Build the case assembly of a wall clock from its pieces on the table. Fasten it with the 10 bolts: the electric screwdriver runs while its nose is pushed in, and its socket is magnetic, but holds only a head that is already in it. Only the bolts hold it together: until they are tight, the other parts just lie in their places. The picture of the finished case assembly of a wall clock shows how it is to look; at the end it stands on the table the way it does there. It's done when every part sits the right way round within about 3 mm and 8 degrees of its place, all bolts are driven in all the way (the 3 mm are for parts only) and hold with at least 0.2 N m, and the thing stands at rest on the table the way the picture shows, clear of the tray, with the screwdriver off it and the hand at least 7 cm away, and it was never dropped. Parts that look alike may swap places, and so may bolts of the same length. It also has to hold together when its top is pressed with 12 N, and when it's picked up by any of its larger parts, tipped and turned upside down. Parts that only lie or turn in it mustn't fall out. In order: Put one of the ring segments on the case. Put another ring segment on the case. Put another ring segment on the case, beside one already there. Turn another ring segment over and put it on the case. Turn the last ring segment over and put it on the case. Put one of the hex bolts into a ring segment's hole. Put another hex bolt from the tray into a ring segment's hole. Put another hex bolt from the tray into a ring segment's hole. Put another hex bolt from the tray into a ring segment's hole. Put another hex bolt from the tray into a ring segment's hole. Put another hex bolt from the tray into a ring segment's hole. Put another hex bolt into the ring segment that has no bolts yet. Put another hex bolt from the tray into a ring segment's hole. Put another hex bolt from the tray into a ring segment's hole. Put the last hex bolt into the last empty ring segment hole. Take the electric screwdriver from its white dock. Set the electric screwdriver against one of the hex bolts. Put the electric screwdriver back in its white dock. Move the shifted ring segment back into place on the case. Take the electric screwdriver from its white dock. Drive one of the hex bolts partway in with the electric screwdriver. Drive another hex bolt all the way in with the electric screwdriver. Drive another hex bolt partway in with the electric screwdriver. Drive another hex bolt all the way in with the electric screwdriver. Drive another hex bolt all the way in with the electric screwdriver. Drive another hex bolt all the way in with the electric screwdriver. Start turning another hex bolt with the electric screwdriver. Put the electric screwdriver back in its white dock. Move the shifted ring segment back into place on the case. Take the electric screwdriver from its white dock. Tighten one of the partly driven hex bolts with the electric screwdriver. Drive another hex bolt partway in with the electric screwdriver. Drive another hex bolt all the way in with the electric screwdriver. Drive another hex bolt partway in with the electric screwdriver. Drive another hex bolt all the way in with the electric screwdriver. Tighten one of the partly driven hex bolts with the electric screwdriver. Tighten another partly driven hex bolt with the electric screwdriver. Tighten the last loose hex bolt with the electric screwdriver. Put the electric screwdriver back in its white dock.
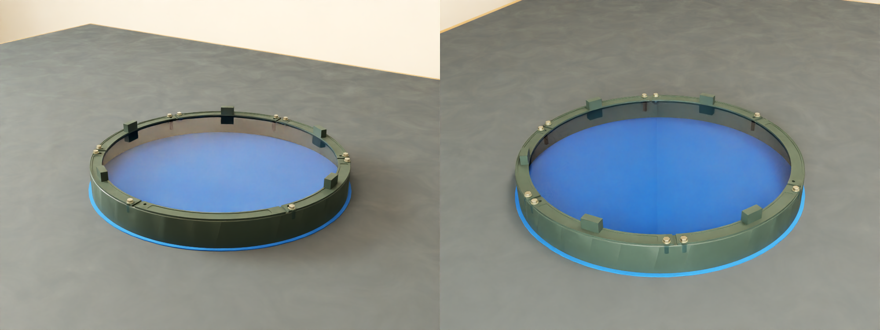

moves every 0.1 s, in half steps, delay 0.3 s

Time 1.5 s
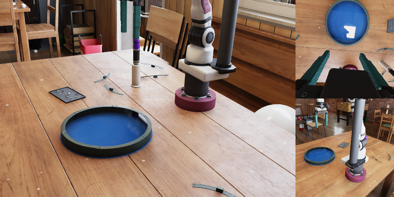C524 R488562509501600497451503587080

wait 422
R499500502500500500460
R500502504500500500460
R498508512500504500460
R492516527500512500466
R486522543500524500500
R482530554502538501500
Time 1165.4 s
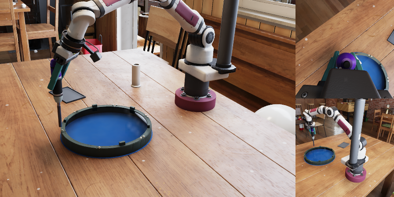C524 R429600489456589509523502597030

R502506501
R502508501
R500508500
R500508500
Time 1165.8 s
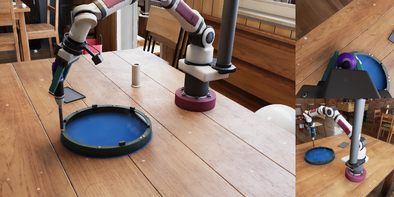C524 R430602489456589509523502597030

R500510500
R500510500
R500510500
hold
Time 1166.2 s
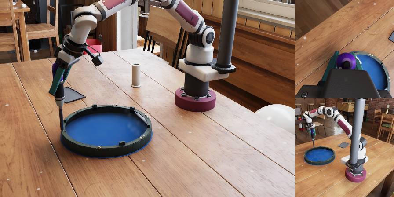C524 R430603489456589509523502597030

R500508500
hold
hold
hold
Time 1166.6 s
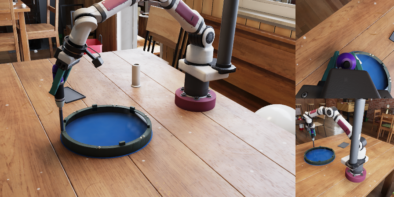C524 R430604489456589509523502597030

hold
hold
hold
hold
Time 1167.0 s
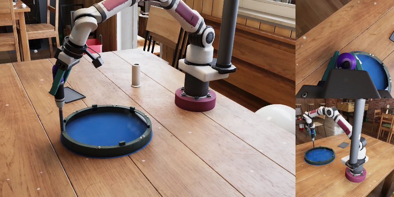C524 R430604489456589509523502597030

hold
hold
R498508499
R500508500
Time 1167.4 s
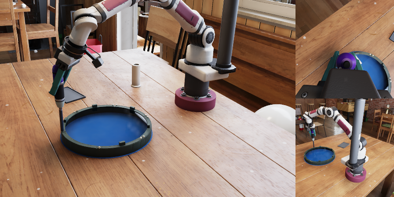C524 R430604489456589509523502597030

hold
R500506500
hold
hold
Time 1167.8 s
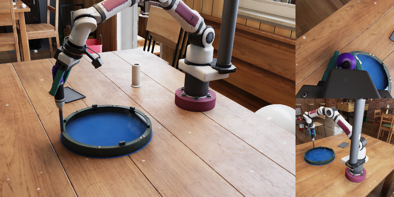C524 R430604489456589509523502597030

hold
hold
hold
hold
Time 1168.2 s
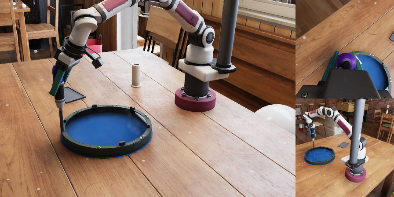C524 R430604489456589509523502597030

hold
hold
hold
hold
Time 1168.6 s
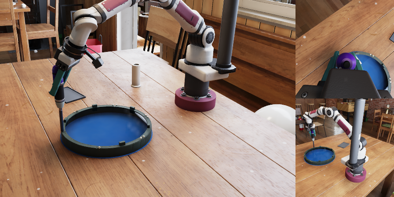C524 R430604489456589508522502597030

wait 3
R500504500
R500496500
R502484501
R507464499500504500500
R522446498499508497500
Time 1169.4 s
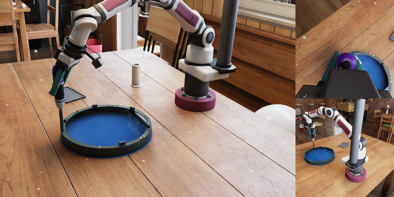C524 R430604489456589509523502597030

R544458494499512497500
R566476492499516497500
R583490493498520495500
R600498492498526495500
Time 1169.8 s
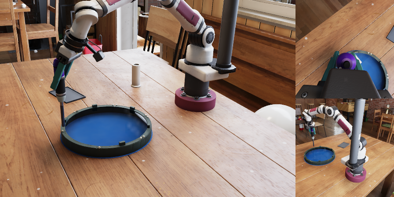C524 R432597489457590509526502597030

R605500491500530496500
R608500490502530496500
R607500492502528496500
R607500492503526499500
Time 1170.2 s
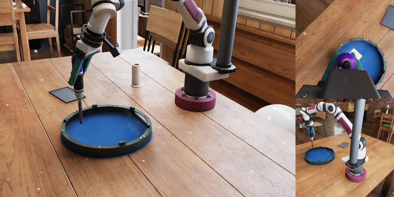C524 R449595487460591514540503592030

R607498492502524501500
R607500492504520502500
R595504492504514502500
R577508492504508502500
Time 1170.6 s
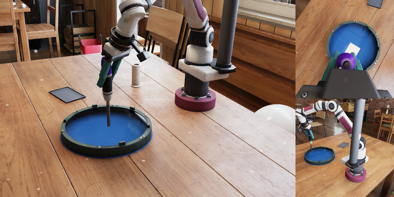C524 R471595485464591522557502582030

R550514495
R526518498500502500500
R510512499
R503504499
